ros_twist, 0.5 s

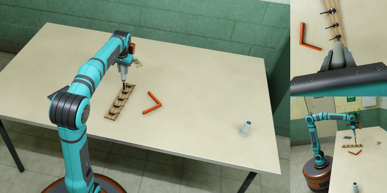R 617 216 201, 10 3 -99, -29 96 0, 30. Base. Camera -300 -555 1199, 59 39 -71, 60 -80 5

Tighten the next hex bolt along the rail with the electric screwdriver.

twist: {linear: {x: 0.025, y: 0.008, z: -0.002}, angular: {x: -0.03, y: 0.11, z: 0.00}}
gripper: {position: 0.001}
cmd_vel: {linear: {x: 0.000, y: 0.000}, angular: {z: 0.000}}
